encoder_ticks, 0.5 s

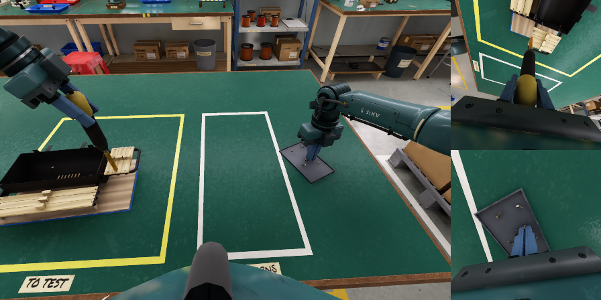R joints 75 38 -89 63 -96 79 13, 564 -299 15, -4 0 -100, 21 -98 -1, 2. L joints 66 51 -40 92 94 -102 -42, 495 256 246, 7 -43 -90, 98 17 -1, 35. Torso joints 343. Base. Camera 110 -4 513, 70 -4 -71, -6 -100 0
2902,2482,1035,2760,953,2949,2195,2,2795,2625,1594,3097,3114,884,1568,35,343,0,0,2048

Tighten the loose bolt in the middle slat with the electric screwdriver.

2901,2478,1034,2754,953,2950,2192,0,2776,2628,1592,3098,3106,900,1558,0,342,0,0,2048
